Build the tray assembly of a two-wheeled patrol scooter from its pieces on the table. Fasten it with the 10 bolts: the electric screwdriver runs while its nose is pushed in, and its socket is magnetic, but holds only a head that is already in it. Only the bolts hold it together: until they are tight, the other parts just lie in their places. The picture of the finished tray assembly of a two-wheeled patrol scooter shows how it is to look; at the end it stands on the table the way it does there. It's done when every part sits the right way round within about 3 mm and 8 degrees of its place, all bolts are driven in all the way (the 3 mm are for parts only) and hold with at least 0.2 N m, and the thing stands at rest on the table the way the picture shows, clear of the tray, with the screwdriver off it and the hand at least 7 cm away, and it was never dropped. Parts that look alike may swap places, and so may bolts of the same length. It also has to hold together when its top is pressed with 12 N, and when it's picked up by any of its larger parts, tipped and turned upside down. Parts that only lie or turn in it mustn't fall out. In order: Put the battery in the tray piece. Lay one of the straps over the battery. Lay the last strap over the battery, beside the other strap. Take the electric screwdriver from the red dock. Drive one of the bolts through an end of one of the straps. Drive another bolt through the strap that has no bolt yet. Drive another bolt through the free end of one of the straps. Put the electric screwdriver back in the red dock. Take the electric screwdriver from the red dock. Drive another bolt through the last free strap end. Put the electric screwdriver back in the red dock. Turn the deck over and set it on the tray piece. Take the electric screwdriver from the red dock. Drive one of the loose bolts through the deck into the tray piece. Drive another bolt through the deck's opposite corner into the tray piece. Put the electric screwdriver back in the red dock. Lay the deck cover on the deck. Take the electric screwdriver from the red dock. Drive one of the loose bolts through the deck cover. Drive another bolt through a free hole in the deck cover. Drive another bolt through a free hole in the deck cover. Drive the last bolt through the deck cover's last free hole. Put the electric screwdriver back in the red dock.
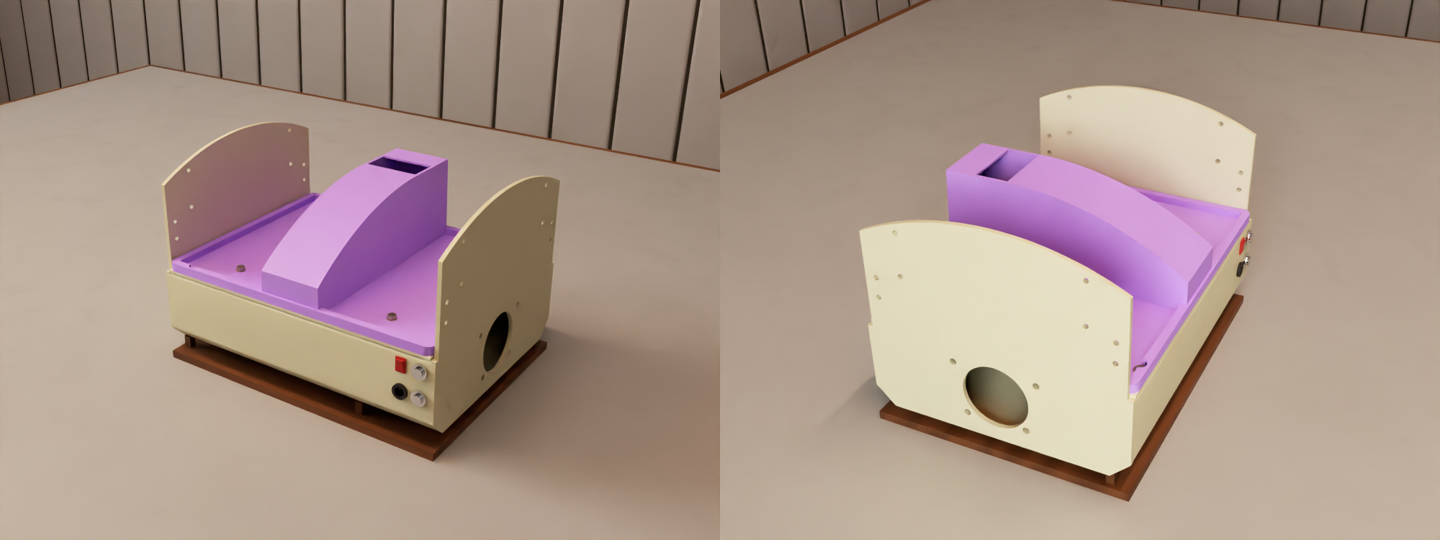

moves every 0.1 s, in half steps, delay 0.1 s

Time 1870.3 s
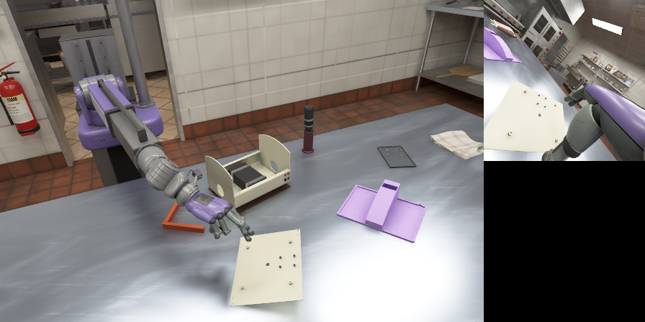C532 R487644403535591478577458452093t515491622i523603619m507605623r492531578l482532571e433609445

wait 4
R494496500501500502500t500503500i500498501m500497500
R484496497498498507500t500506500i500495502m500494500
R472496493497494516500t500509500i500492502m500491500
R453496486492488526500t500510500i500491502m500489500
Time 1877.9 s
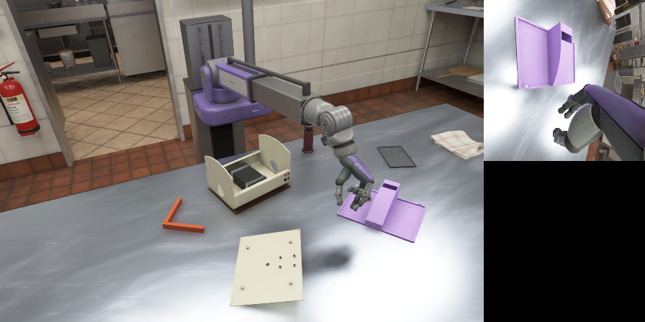C532 R562645427457575450589545492027t515527622i524568623m507568623r491531578l482532570e548595473

R406508473483478556500
R413510475486480551500
R426518474489484542500
R441526476491488530500
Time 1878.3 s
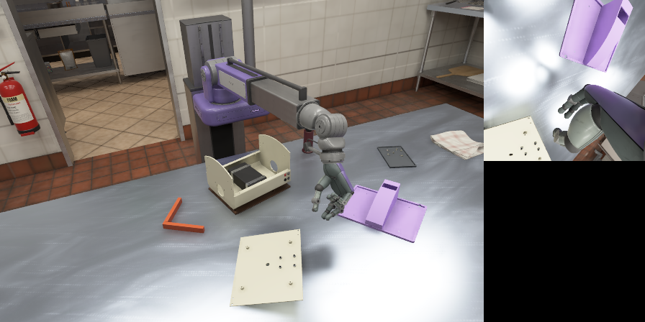C532 R543647421442551436568574498027t515527622i524568623m507568623r491531578l482532570e544600473

R459530480495494516500
R473530484498498507500
R483522487
R489516491
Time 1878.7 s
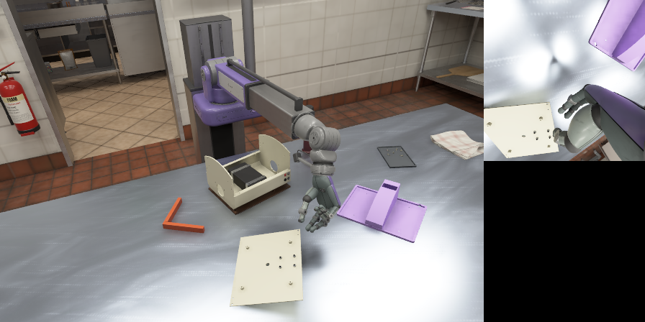C532 R536652417440543433560580498027t515527622i524568623m507568623r491531578l482532570e541607470

hold
hold
R499498503
hold
hold
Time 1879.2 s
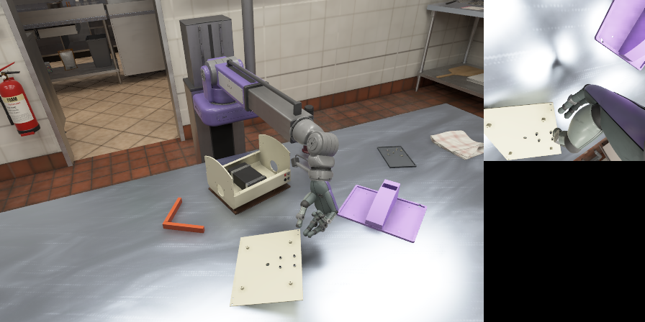C532 R535654416440543433560580498027t515527622i524568623m507568623r491531578l482532570e541608470

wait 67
R498500501
R500506500
R500512500
R502520499
R499524498
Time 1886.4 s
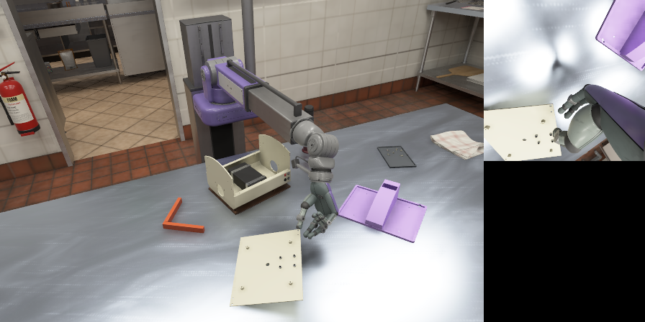C532 R535656416440543433560580498027t515527622i524568623m507568623r491531578l482532570e541610469

R496520493
R488512489
R483506487
R482504485498500501500
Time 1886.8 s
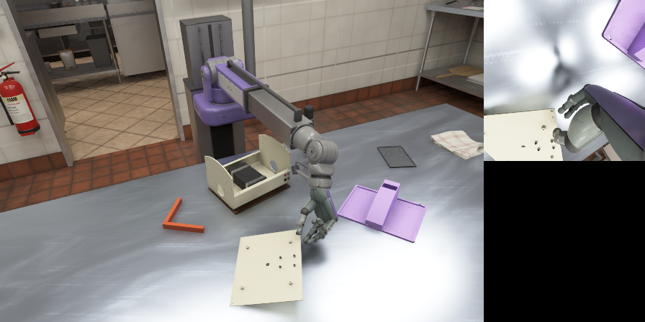C532 R534660414440543433559580498027t515527622i524568623m507568623r491531578l482532570e540613468

R482502483
R482500485
R483500487
R483500487
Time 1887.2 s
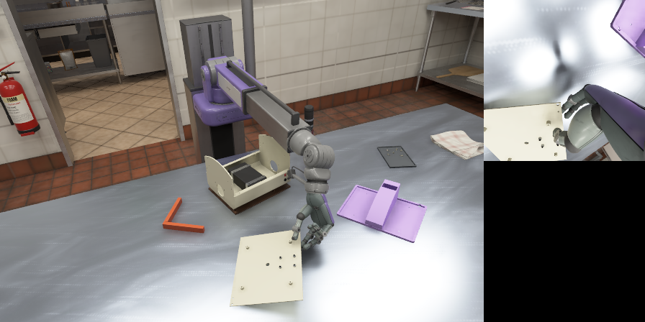C532 R531661411439542433559581497027t515527622i524568623m507568623r491531578l482532570e537614465

R483500487
R485500486
R488500489
R489500493
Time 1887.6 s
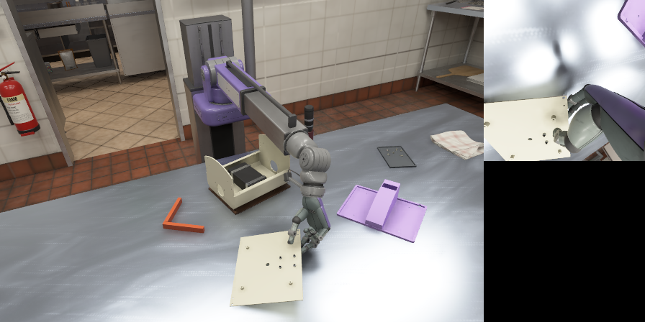C532 R528661408439542433559581497027t515527622i524568623m507568623r491531578l482532570e535615462

hold
R496498499
hold
hold
hold
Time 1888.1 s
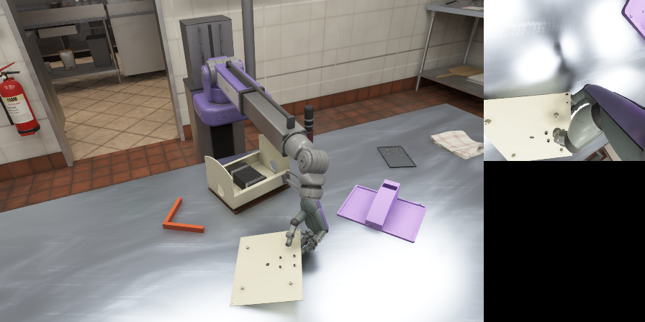C532 R527662407439542433559581497027t515527622i524568623m507568623r491531578l482532570e534615462

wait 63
Rm500499500
Rt500504500i500497500m500496500
Rt500505500i500496500m500495500
Rt500505500i500496500m500495500
Rt500504500i500496500m500495500
Rt500504500i500496500m500495500
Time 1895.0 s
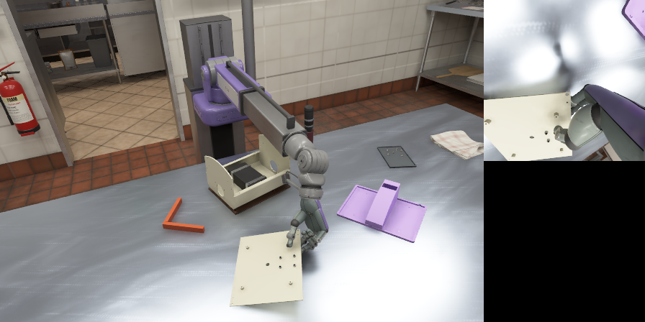C532 R527662407439542433559581497016t515532622i524564623m507562623r491531578l482532570e534615462

Rt500504500i500496499m500495500
Rt500504500i500496499m500495500
Rt500504500m500499500
Rt500504500i499500500
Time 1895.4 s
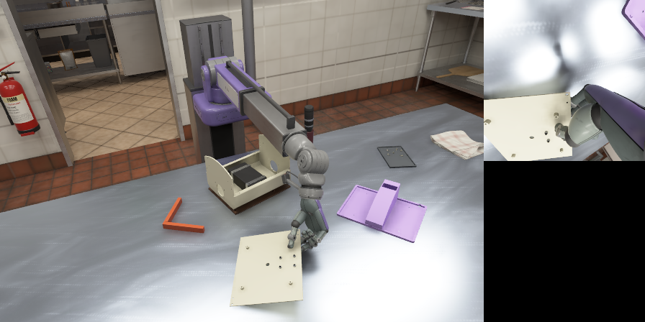C532 R527662407439542433559581497008t515536622i524559622m507558624r491531578l482532570e534615462

Rt500504500i500501500
Rt500504500
Rt500504500
Rt500504500
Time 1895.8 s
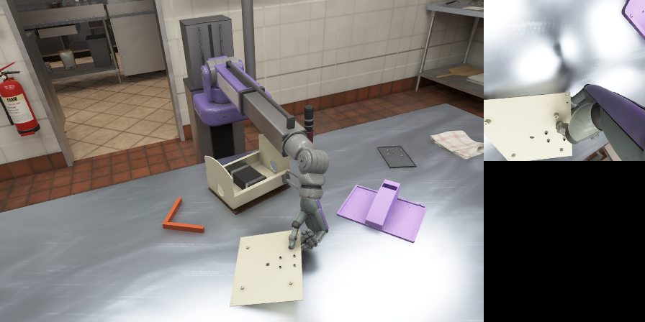C532 R527662407439542433559581497004t515541622i524560622m507559624r491531578l482532570e534615462

Rt501507497i499501501m499494498r500500499
Rt502518490i498495498m499488494r500499496l501500497
Rt504528483i498488496m498482491l502499496
Rt505527483m498482490r500499496
Rt505526484m499481490r500499496l502500496
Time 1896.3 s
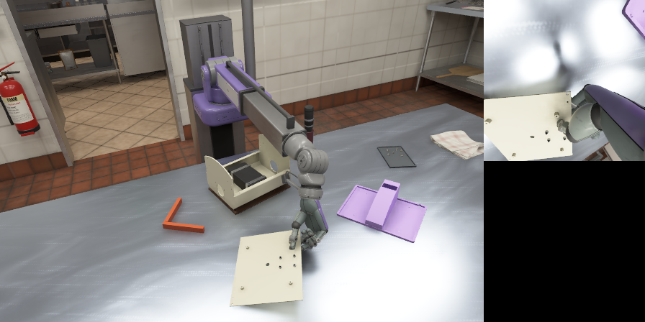C532 R527662407439542433559581497000t514545620i523555621m506558623r491531575l483532567e534615462

Rr500499496l501499496
Rr500499496l501499496
Rt506525485r500499496l501499496
Rr500499496l501500497
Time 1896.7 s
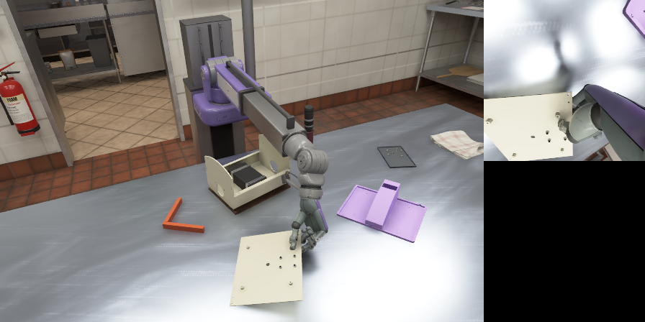C532 R527662407439542433559581498000t513545620i523555621m503558623r492529570l484530560e534615462

Rr500499496l500500497
Rr500499496
Rm502480489r500500496l500501498
Ri498492497r500500496
hold
Rt507525485r500500497
hold
R501496502
R501492502
R499488503499500496500
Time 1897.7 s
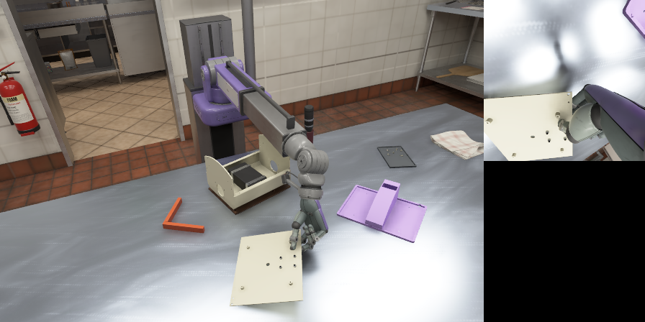C532 R527662407439542433559581498000t513545620i522555621m505558623r492528565l483531556e534615462

R497482503t507524486
R495478504496500495500
R495472504496500495500
R493470504494500496500
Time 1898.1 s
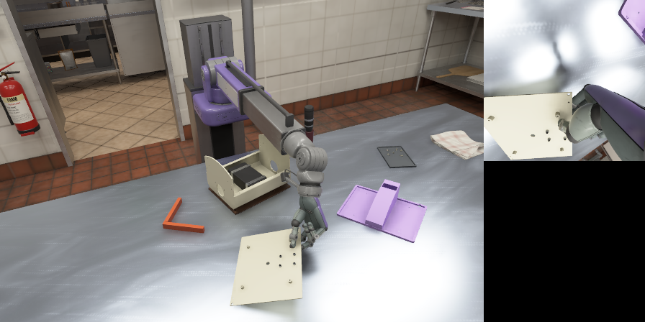C532 R526659407440543432561579496000t514545620i522555621m505558623r492528564l483531556e533612463

R489470504494500496500
R487470505494500496500
R484468503494502496500i498491496
R482466504494502496500
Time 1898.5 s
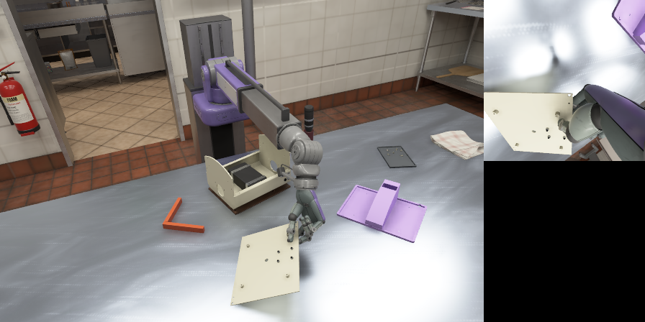C532 R524653408442542431563578494000t514545620i522556621m505558623r492528564l483531556e530608465

R480468505494502494500
R480472505494502496500t506523487i499490497
R484476503494502496500
R489482504
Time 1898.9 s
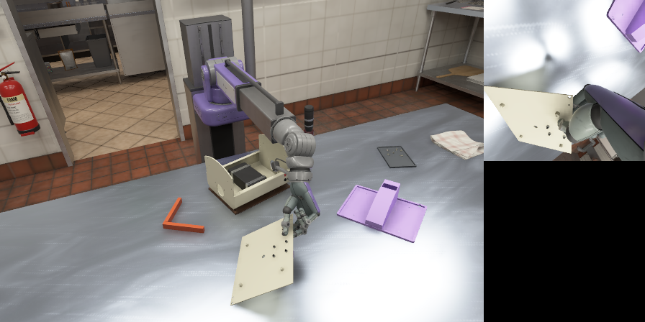C532 R521648408442541430565575490000t515545620i521556621m505557623r492528564l483531556e526604467

R494490502m500482490
hold
hold
hold
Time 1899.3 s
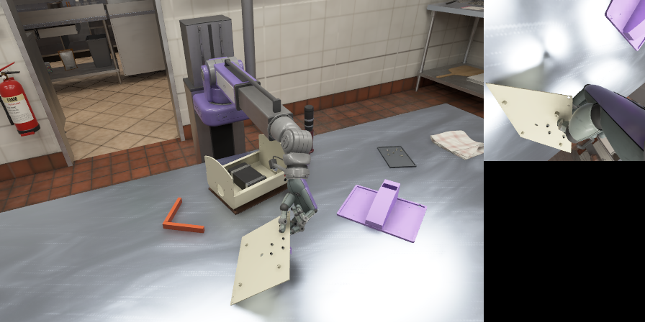C532 R520647408442541430566575489000t515545620i521556621m506557623r492528564l483531556e525603467

hold
Ri499489496
Rt504523487
hold
hold
hold
hold
hold
Rt504522488
hold
hold
hold
hold
hold
hold
hold
hold
Rt503522488
hold
hold
hold
hold
hold
Ri499489495
hold
hold
hold
hold
Rt503521489
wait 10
Rt502521489
hold
Ri499488496
hold
hold
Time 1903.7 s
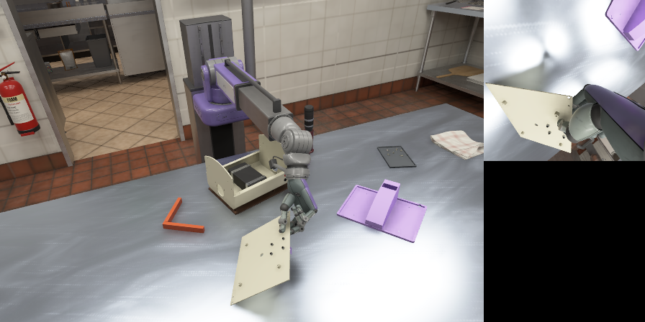C532 R520647408442541430566575489000t514545621i521556621m506556623r492528564l483531556e525603467

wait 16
Rt502520489
hold
hold
hold
R494492502499500496500t502520490
R489484504497500492500
R479476505497500486500
R472470505496500482500m499484491
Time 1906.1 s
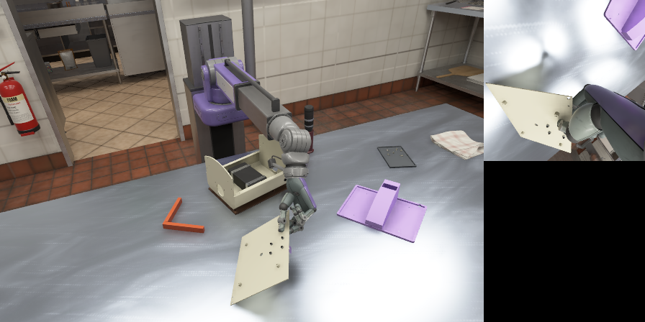C532 R519645408443542429568572489000t514544621i521555621m506556622r492528564l483531556e522601468

R467468507496500476500
R465468508495500472500i499488495
R464470506496500470500t501521489
R462470507496500470500m498485492
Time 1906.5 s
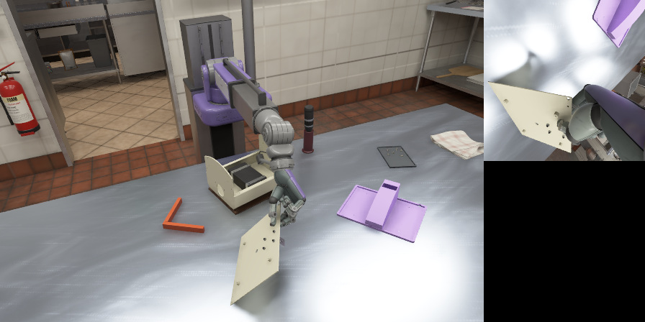C532 R513640409451549428579560487000t515544621i521555621m507556622r492528564l483531556e509597471

R460472505496500470500
R460474505494500470500m499484491
R460478505494500470500m503483489
R458480506494500470500m502483490
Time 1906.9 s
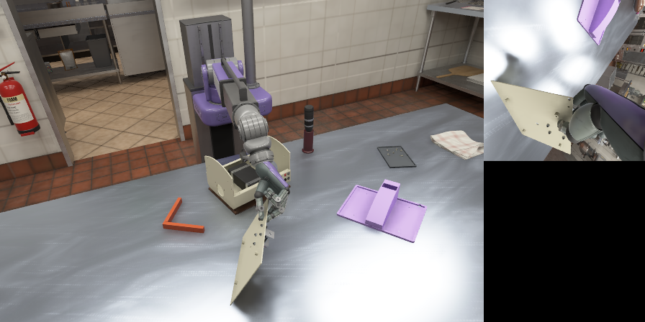C532 R506636410462556426590541486000t514544621i521555621m506555622r492528564l483531556e495595473

R454484507496500470500m498487493
R454486507496500470500
R456488508496500470500
R456492508496500470500m496488494
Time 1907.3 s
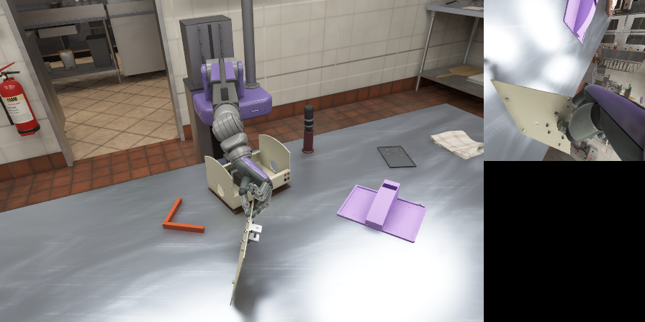C532 R498633411475561425597521485000t515544621i521555621m509555622r492528564l483531556e481596476

R456494508496500470500
R455496509496500470500
R456498508494500470500m498486492
R454500507494500470500
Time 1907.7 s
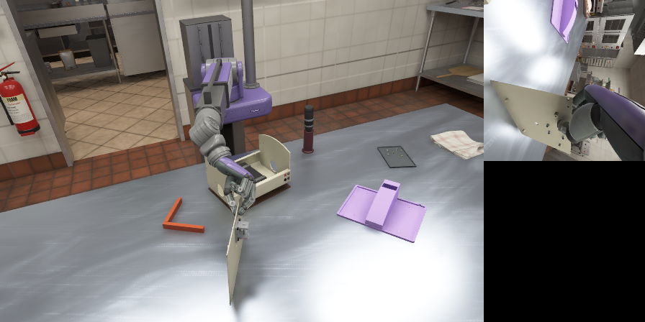C532 R490633413488562423599500484000t514544621i521555621m506555622r492528564l483531556e467600478

R454502507496500470500t503522488
R456504507496500470500
R456506507496500470500
R456508507496500470500
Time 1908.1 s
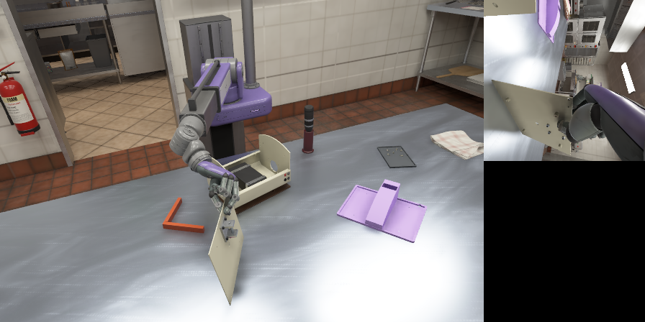C532 R481634414501561421597479485000t514543621i521555621m504554622r492528564l483531556e455607480

R458512508496500470500
R458512508494502470500
R458516508494502470500t502523488
R460516507496500470500
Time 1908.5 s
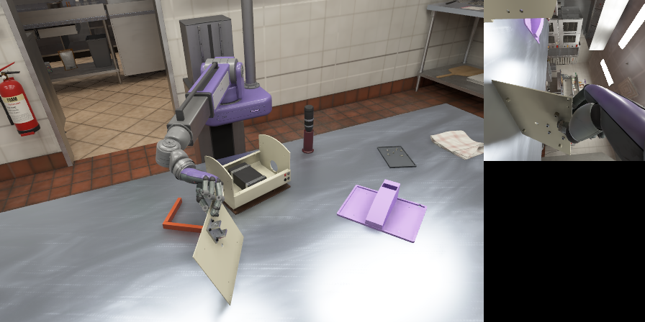C532 R473637415513557419590459485000t514543621i521555620m504554622r492528564l483531556e444616482

R462518507497502472500
R464520506499504473500m501487493
R468522507502506476500
R472520505504508480500
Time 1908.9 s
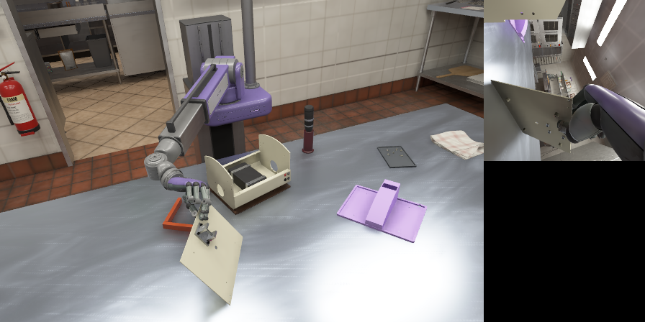C532 R466641416523552418580442485000t514543621i521554620m504554622r492528564l483531556e437626483

R477516506504510486500
R484510503504508492500
R492504503503504495500
hold
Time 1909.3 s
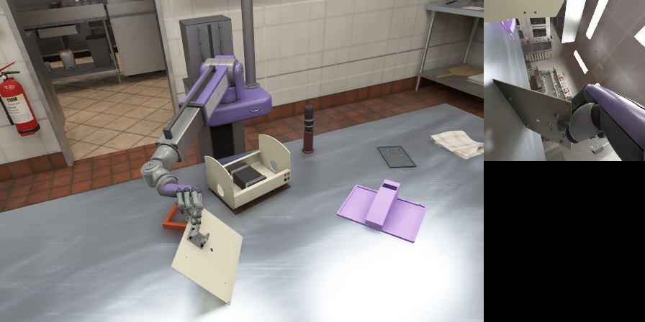C532 R462645417523552418573435479000t514543621i521554620m504554621r492528564l483531556e435630485

Rt502524487
hold
hold
Ri500489495
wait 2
Rt502525487m501488494
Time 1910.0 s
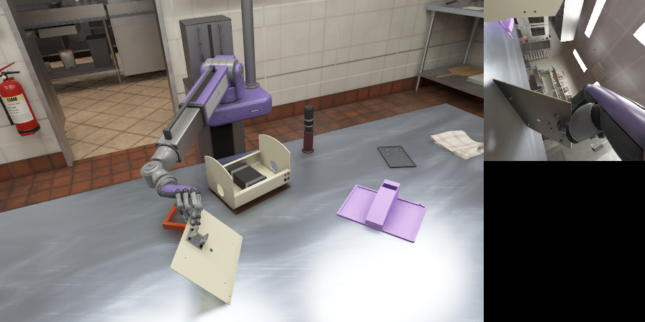C532 R462645417523552418573435479000t513542622i523553620m504554621r492528564l483531556e435630485

hold
hold
Rt503526486i497489496m503487493
hold
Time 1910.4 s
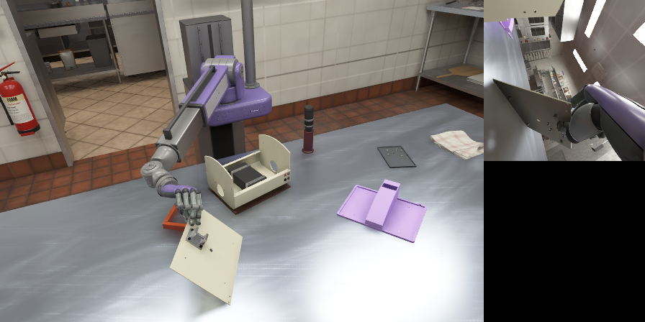C532 R462645417523552418573435479000t513542622i523553620m504553621r492528564l483531556e435630485

Rt502526486m502489494
Rm497496498
Rt502527485
Ri500490496m497495498
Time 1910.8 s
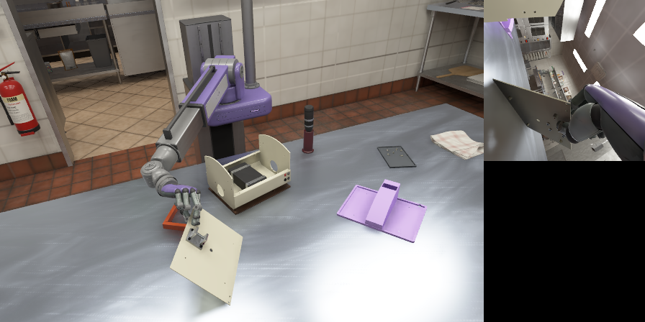C532 R462645417523552418573435479000t513542622i521553620m507554622r492528564l483531556e435630485

Rt503526486m499492496
Ri499489495m499491496
hold
Rm499492496
R501496502
hold
hold
Rt503526485
hold
Rt504527485
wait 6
Rm499493497
hold
hold
Rt505527485
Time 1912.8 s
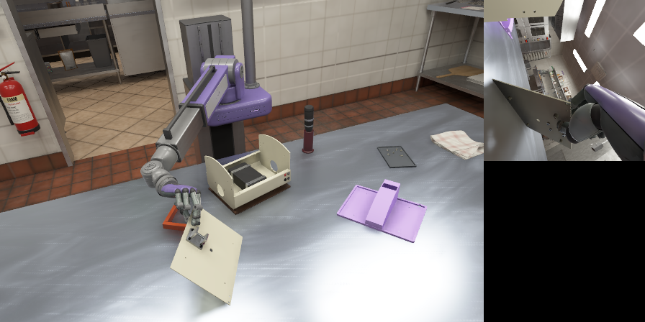C532 R462645417523552418573435479000t515542622i522554620m507554622r492528564l483531556e435630485

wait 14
Rt505528484
hold
hold
hold
hold
Rt506528484
hold
hold
hold
hold
hold
hold
hold
hold
hold
hold
Rm499493497
hold
R498500501502500499500
R496504499503500497500
R489508499504502492500
R487514498505502490500
R484516497505502490500
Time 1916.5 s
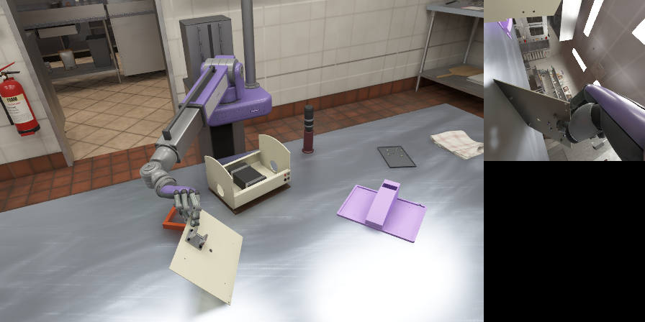C532 R461646417524553419570433477000t515543622i522554620m507554622r492528564l483531556e433632485

R482518498507502489500
R482518498506502487500
R482518498506502487500
R484518497507502489500t505528483
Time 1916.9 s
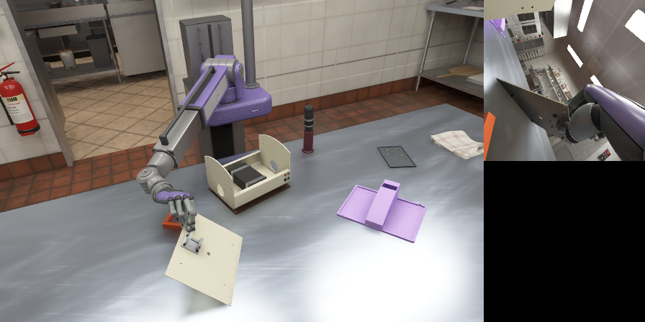C532 R457650416528554421564428473000t515542622i522554620m507554622r492528564l483531556e430636484

R484518497507500489500
R486518496509502489500m499494497
R487520498509502489500
R489518499508504491500t505529483
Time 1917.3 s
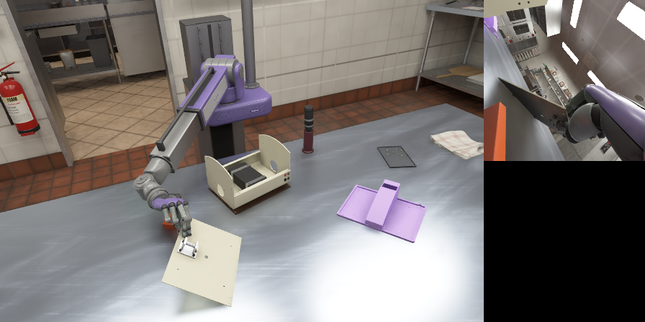C532 R454655416532556424558425469000t515542622i522553620m507554622r492528564l483531556e427641483

R492512501506504492500
R496504501
hold
hold
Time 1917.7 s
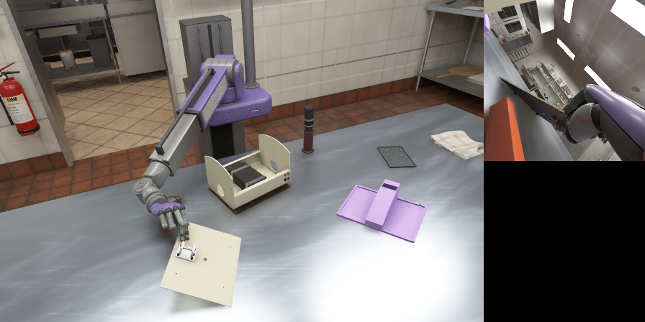C532 R453657416533557425553423465000t515542622i522553620m507554622r492528564l483531556e426643483

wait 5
Rm499494498
R500500500t504521489i499492497m499496498
R502500499504502499500t501506497i500498499m500499499r500500499
R503498497506502498500t500499500i500501500m501500500r500499500l500499500
R505494496506502500500m500501500r499500500l500500499
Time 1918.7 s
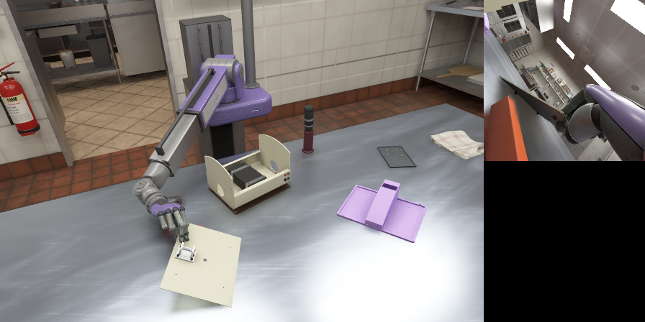C532 R453658415533558425553423464000t515540622i522553620m507554622r492528565l483531556e426643483

R505494496506504500500r500500499l500501500
R503496497508506497500t500503499i500501500m500502500r500501500l500501500
R501500497509508497500t500502498i500503500m500503500
R499500496509508497500t500496499i501509502m500507501r500500503l500499503
